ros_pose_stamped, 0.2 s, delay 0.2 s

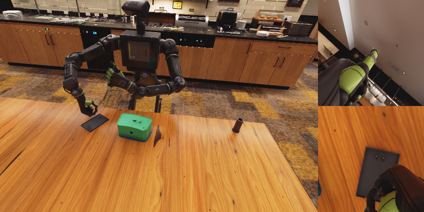R 531 -176 81, -38 74 -55, 48 -35 -80, 0, tips 18 39 106, 19 52 108, 7 43 71, -10 40 63, -21 40 57. L 461 -89 349, -56 -77 30, -79 38 -49, 0, tips 65 -95 80, 22 -40 75, 5 -36 73, -11 -35 73, -29 -46 78. Base. Camera 1303 288 748, -80 -8 -59, -13 99 5
right_pose: {position: {x: 0.5313, y: -0.1758, z: 0.0809}, orientation: {x: -0.821, y: -0.318, z: 0.047, w: 0.472}}
right_gripper: {position: 0.0000}
right_thumb: {thumb_x: 0.0177, thumb_y: 0.0390, thumb_z: 0.1065}
right_index: {index_x: 0.0191, index_y: 0.0517, index_z: 0.1079}
right_middle: {middle_x: 0.0067, middle_y: 0.0432, middle_z: 0.0708}
right_ring: {ring_x: -0.0096, ring_y: 0.0403, ring_z: 0.0628}
right_little: {little_x: -0.0211, little_y: 0.0397, little_z: 0.0566}
left_pose: {position: {x: 0.4613, y: -0.0887, z: 0.3487}, orientation: {x: 0.118, y: -0.578, z: 0.545, w: 0.596}}
left_gripper: {position: 0.0000}
left_thumb: {thumb_x: 0.0652, thumb_y: -0.0954, thumb_z: 0.0799}
left_index: {index_x: 0.0218, index_y: -0.0396, index_z: 0.0752}
left_middle: {middle_x: 0.0051, middle_y: -0.0359, middle_z: 0.0732}
left_ring: {ring_x: -0.0113, ring_y: -0.0346, ring_z: 0.0728}
left_little: {little_x: -0.0286, little_y: -0.0462, little_z: 0.0776}
base: {forward: 0.0000, left: 0.0000, turn_left: 0.000}

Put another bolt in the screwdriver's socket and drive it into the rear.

right_pose: {position: {x: 0.5328, y: -0.1847, z: 0.0862}, orientation: {x: -0.639, y: -0.490, z: -0.051, w: 0.591}}
right_thumb: {thumb_x: 0.0182, thumb_y: 0.0407, thumb_z: 0.1060}
right_index: {index_x: 0.0191, index_y: 0.0499, index_z: 0.1069}
right_middle: {middle_x: 0.0066, middle_y: 0.0431, middle_z: 0.0707}
right_ring: {ring_x: -0.0097, ring_y: 0.0404, ring_z: 0.0633}
right_little: {little_x: -0.0206, little_y: 0.0399, little_z: 0.0570}
left_pose: {position: {x: 0.4372, y: -0.1164, z: 0.3551}, orientation: {x: 0.077, y: -0.578, z: 0.549, w: 0.599}}
left_thumb: {thumb_x: 0.0640, thumb_y: -0.0962, thumb_z: 0.0799}
left_index: {index_x: 0.0218, index_y: -0.0405, index_z: 0.0710}
left_middle: {middle_x: 0.0051, middle_y: -0.0383, middle_z: 0.0683}
left_ring: {ring_x: -0.0115, ring_y: -0.0359, ring_z: 0.0689}
left_little: {little_x: -0.0287, little_y: -0.0459, little_z: 0.0762}
base: {forward: 0.0000, left: 0.0001, turn_left: 0.000}
